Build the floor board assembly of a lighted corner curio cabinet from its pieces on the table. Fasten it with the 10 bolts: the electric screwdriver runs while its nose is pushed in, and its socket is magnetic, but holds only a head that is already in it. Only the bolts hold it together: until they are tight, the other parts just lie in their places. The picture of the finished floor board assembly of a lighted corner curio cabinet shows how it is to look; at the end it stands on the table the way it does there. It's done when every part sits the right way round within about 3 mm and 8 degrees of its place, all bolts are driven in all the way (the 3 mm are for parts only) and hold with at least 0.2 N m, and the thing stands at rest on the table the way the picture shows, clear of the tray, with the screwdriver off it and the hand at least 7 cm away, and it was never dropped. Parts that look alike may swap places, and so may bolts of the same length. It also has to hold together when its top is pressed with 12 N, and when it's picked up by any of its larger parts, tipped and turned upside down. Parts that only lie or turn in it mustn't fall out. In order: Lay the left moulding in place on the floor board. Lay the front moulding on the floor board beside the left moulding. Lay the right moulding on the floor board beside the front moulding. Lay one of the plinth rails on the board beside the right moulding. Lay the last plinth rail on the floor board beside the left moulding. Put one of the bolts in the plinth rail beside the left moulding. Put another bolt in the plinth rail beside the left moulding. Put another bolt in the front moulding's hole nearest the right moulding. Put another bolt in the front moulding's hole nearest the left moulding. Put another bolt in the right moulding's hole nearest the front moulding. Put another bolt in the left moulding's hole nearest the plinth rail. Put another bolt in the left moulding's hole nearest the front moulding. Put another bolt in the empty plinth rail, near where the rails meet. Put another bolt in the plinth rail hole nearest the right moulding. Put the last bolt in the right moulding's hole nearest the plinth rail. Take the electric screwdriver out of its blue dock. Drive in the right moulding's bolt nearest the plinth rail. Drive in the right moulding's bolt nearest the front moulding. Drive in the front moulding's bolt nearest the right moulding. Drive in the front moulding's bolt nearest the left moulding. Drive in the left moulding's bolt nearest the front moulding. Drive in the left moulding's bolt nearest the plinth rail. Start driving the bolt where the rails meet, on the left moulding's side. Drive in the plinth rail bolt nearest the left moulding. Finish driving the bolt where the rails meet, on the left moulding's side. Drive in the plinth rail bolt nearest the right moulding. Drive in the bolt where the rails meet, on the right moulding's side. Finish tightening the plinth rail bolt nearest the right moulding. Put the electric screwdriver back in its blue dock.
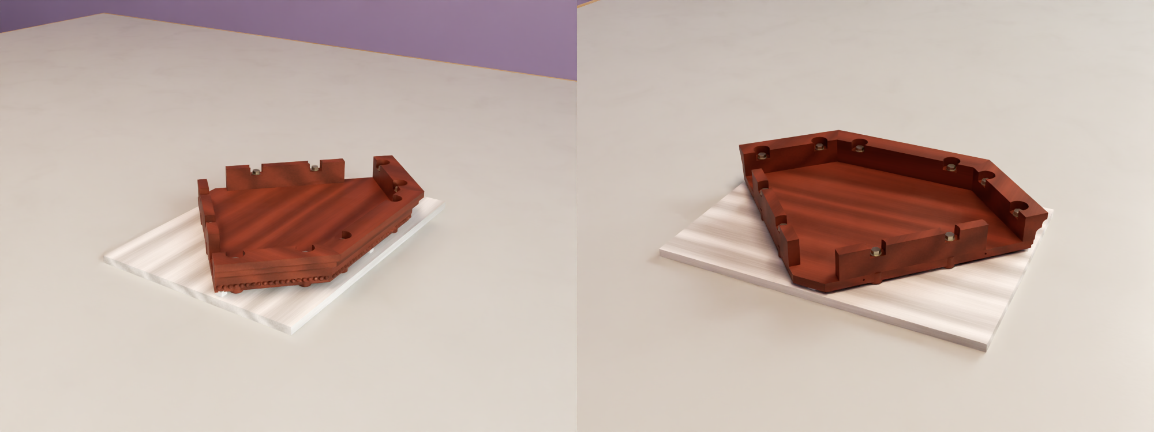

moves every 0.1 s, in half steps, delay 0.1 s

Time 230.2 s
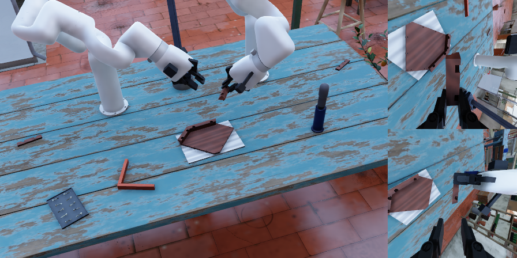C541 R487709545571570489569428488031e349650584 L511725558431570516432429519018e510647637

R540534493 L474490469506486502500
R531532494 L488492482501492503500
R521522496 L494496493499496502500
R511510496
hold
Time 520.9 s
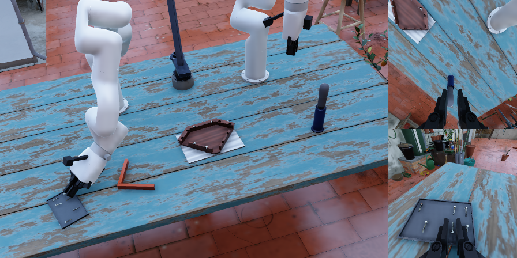C541 R371768478436551443434500575012e418651567 L570695567500600500543500590017e579647673

R498508495500502500500
R496510498
R501508498
R502508501
R500506500
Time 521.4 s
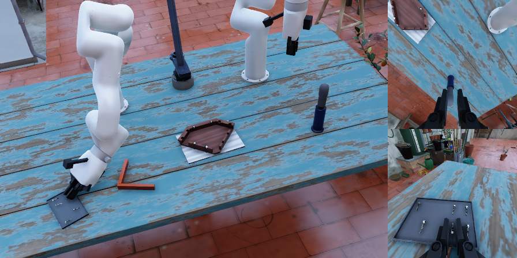C541 R370770478435551444435500576012e419653565 L570695567500600500543500590017e579647673

R499506502
R500504500
R500506500
R500500500
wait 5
R500500500500500500488
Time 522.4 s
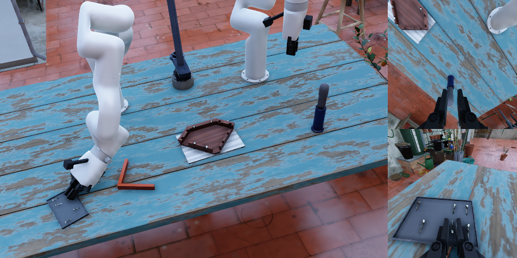C541 R370771478435551444435500576012e419653564 L570695567500600500543500590017e579647673

hold
hold
hold
hold
hold
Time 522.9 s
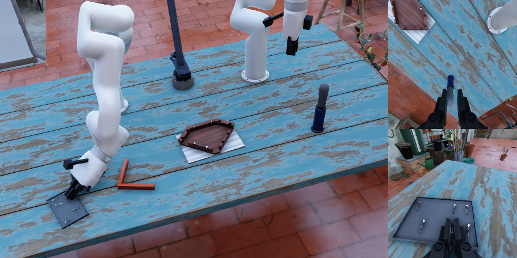C541 R370771478435551444435500576006e419653564 L570695567500600500543500590017e579647673

hold
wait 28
R500496500
R502488501
R504476502
R508464506503500499500
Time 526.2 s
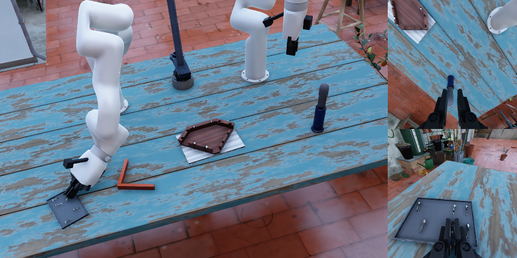C541 R371769478435551444434500576006e419653565 L570695567500600500543500590017e579647673

R524458515506498496500
R545458528512496492500
R567468542518494488500
R579480549522492485500
R589490551524492484500
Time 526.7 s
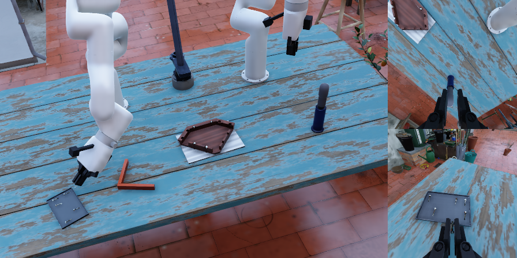C541 R382760485441561447432497573006e409643577 L570695567500600500543500590017e579647673

R589490551526492485500
R593490553527490483500
R592488555527492483500
R594488555527492483500
R594488555527492483500
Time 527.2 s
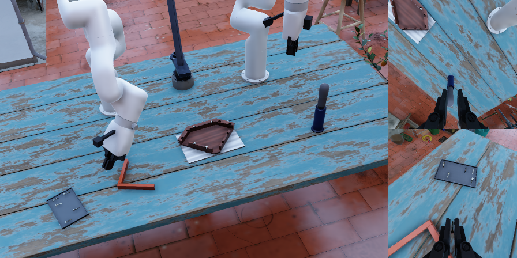C541 R406757499455580459425492566006e397637589 L570695567500600500543500590017e579647673

R596492556527490483500
R598494555527490483500
R598496555527492483500
R599498558528492481500
R597498559526490481500
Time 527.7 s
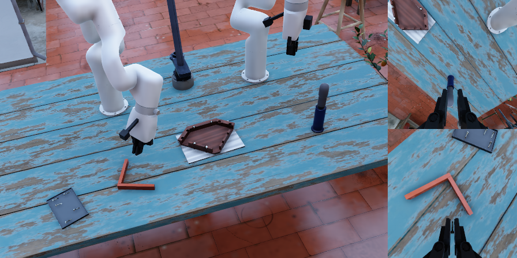C541 R431755513471593476418489557006e394636593 L570695567500600500543500590017e579647673

R594498560525490482500
R596500561527492483500
R597500563527492483500
R597500563527490483500
R595496558525490482500
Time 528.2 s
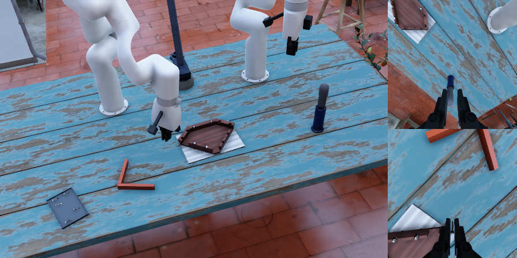C541 R456755530488599497412491547006e399636593 L570695567500600500543500590017e579647673

R597498559527492483500
R596500556527492483500
R595502558527490483500e553514494
R594502555527492483500
R595502554527492483500
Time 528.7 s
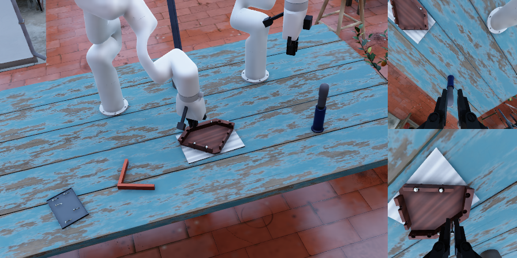C541 R479754543501598517408494538006e409639592 L570695567500600500543500590017e579647673

R590504554525492482500
R576510546522492485500
R558518531515496489500
R538526518509498493500
R519530510506500496500
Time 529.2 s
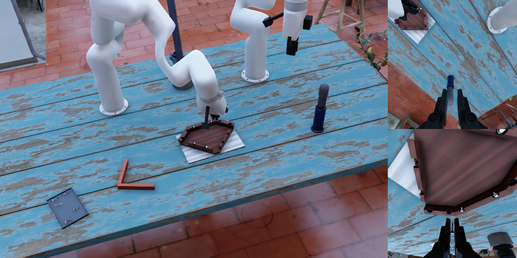C541 R500756556511592537405500531006e421644589 L570695567500600500543500590017e579647673

R506524501
R501516498
R500508500
hold
hold
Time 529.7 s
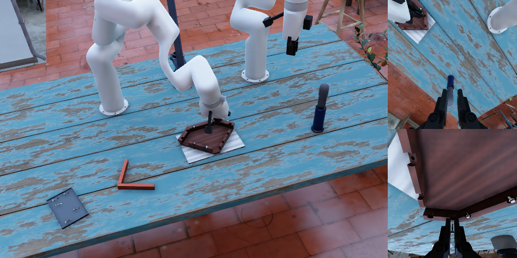C541 R503761557513591539405500531006e425646587 L570695567500600500543500590017e579647673

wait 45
R500502500
R500504500
R500506500499498497500
R498508499
R497508501499500497500
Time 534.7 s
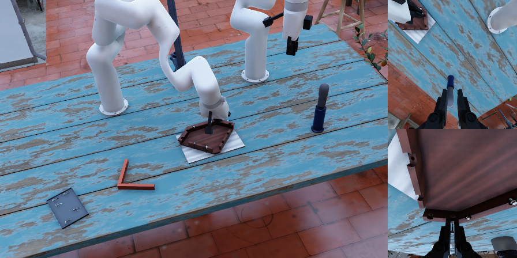C541 R503762557513591539405501530006e425646587 L570695567500600500543500590017e579647673

R500508500
R500508500
R500508500
hold
R499502502
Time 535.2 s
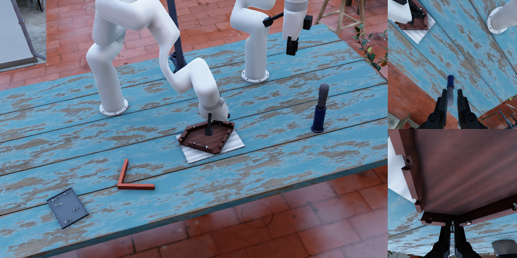C541 R503764557514591539405502530006e426647587 L570695567500600500543500590017e579647673

R498502499
R500504500
R500506500
R500508500
R500506500
R501504498
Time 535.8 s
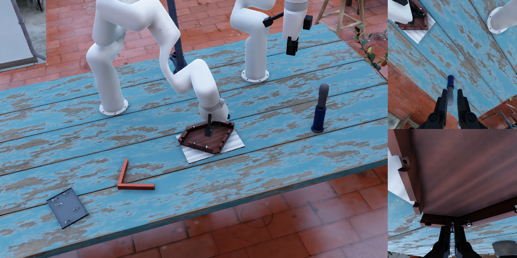C541 R502765557514591539405502530006e426647587 L570695567500600500543500590017e579647673

hold
R500502500
hold
hold
hold
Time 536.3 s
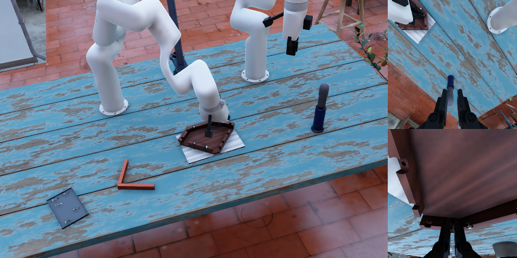C541 R503766557514591539405502530006e427647587 L570695567500600500543500590017e579647673

hold
hold
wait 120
R500500500500500500514
R500500500500500500506
hold
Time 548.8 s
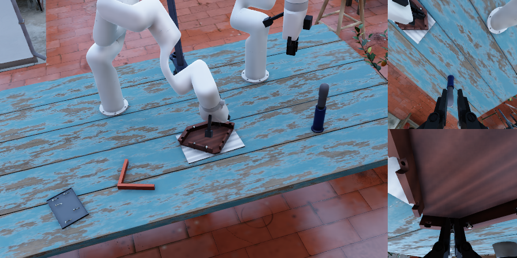C541 R503766557514591539405502530006e427647587 L570695567500600500543500590017e579647673

hold
R500498500
R500496500
R499490497
R498480495
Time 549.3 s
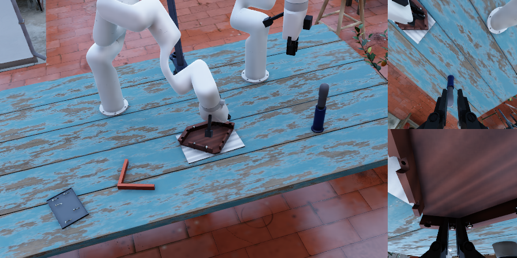C541 R503766557514591539405502530012e427647587 L570695567500600500543500590017e579647673

R494470489498498499500
R487460484497496497500
R475462478496490494500
R462472471491484490500
R451484466488478486500
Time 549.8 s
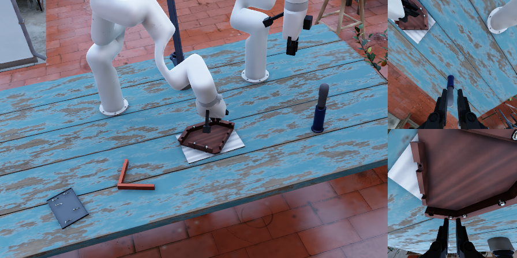C541 R500758554515592537404505526012e421644588 L570695567500600500543500590017e579647673

R444494463487474484500
R436500457486472483500
R437502454484472482500
R438500452484472480500
R439500450486472481500
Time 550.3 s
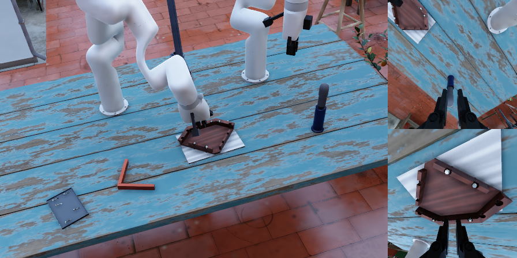C541 R485756543521593530402522502012e411640589 L570695567500600500543500590017e579647673

R439500450486472483500
R438500452486472483500
R441500451484474482500
R441500451484474482500
R439502454486472481500
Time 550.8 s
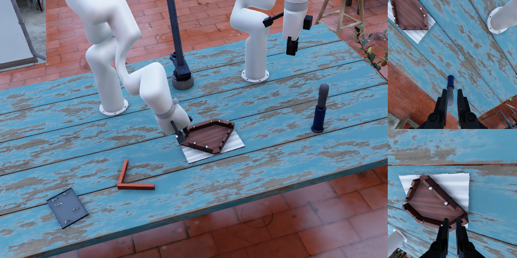C541 R468756530530592523411536473012e404638589 L570695567500600500543500590017e579647673

R435500453486472481500
R436500457486472483500
R435496455484472482500
R434496452484472480500
R437498454486472481500
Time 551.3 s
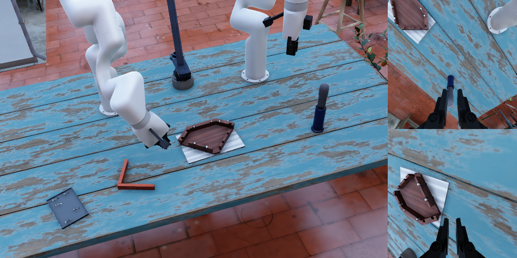C541 R452755518540590520428544447012e400638587 L570695567500600500543500590017e579647673

R435500453486472483500
R434498452484472482500
R439500459486472481500e510512467
R435500453484472480500
R438498452484470480500
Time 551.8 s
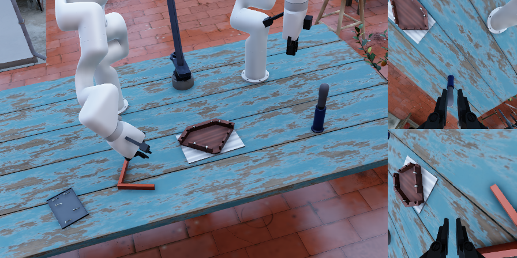C541 R435755507550585519452545425012e400640580 L570695567500600500543500590017e579647673

R437498454486472481500
R437498454486472481500
R437500454484472482500
R437504454484472482500
R437506454486472481500
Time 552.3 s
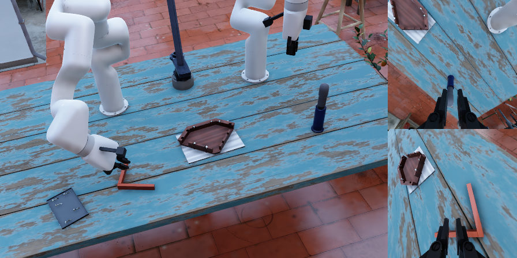C541 R418755494558578522481539410012e400646567 L570695567500600500543500590017e579647673

R435508455486472481500
R436508455486472481500
R436510455486472481500e472554438
R435510453484472480500
R435510453484474480500
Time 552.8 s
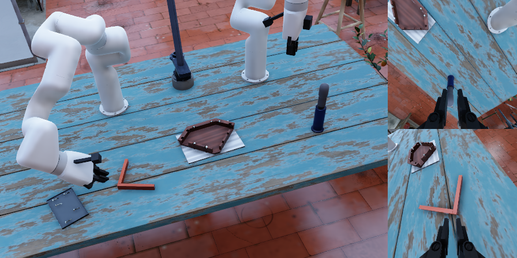C541 R401756482564572528512527404012e394658550 L570695567500600500543500590017e579647673

R434508450484472480500
R437510454486472481500
R442510453486474481500
R444516459487476484500
R454524470489480485500
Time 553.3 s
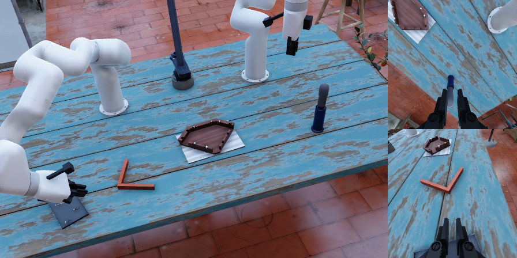C541 R384759470568565535539509408012e379678537 L570695567500600500543500590017e579647673

R468528478492486488500
R480534487496494494500
R495528491
R502522496500498500500
R498514499
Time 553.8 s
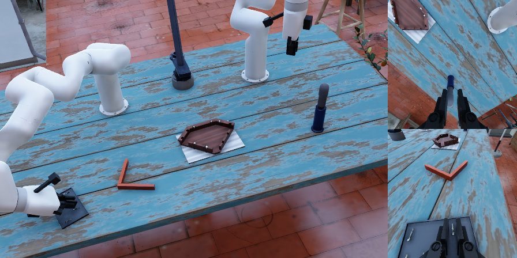C541 R376766465569561539549500413012e369697533 L570695567500600500543500590017e579647673

hold
hold
hold
R500500500
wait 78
R501502498
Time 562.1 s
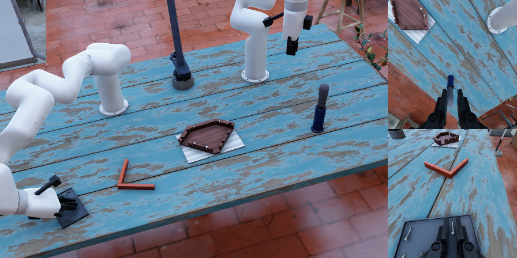C541 R376768465568561539550500413012e368699532 L570695567500600500543500590017e579647673

R501506498
R500510500
R500510500
R500510500
R501508498
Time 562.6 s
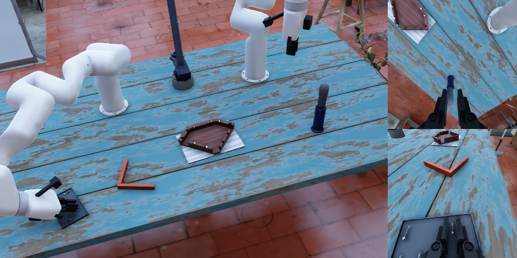C541 R376769465568561539550500413012e368700532 L570695567500600500543500590017e579647673

R500508500500498500500
R500506500
R500504500
R500504500
R500506500
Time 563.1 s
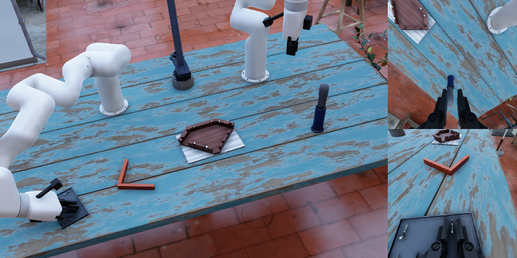C541 R376771464568561540551500414012e368702532 L570695567500600500543500590017e579647673

hold
R500500500
hold
hold
R500500500
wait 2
